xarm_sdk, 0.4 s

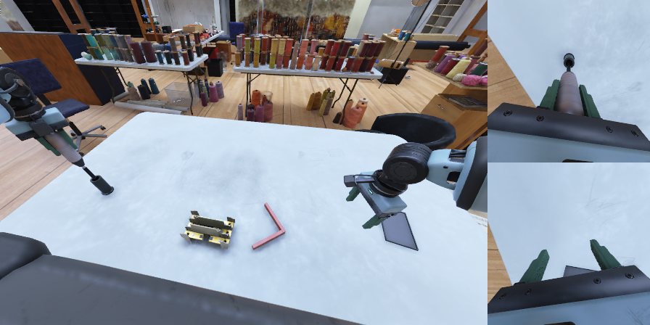R 470 -290 153, 0 0 -100, 97 26 0, 80. L 478 683 253, -1 -1 -100, 85 -53 0, 36. Base. Head 10 45. Camera 167 15 609, 70 12 -71, 17 -98 0
right.set_servo_cartesian([469.8, -289.6, 153.0, -180.0, 0.2, 105.1])
right.set_gripper_position(616)
left.set_servo_cartesian([477.5, 682.5, 253.1, -179.9, 0.5, 58.2])
left.set_gripper_position(278)
base.move(0.0, 0.0, 0.0)
head.move(10.0, 45.1)

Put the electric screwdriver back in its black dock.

right.set_servo_cartesian([469.8, -290.3, 153.1, -180.0, 0.2, 105.1])
left.set_servo_cartesian([481.7, 687.2, 252.1, -179.8, 0.0, 58.6])
left.set_gripper_position(2)
base.move(0.0, 0.1, 0.0)
